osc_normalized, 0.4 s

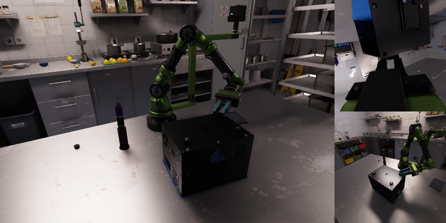R 356 102 196, 47 -82 -34, 87 50 0, 23. Camera 886 -369 524, -83 38 -42, 43 90 -3

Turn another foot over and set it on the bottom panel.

[0.000, 0.003, 0.001, 0.001, -0.003, 0.005, 0.19]
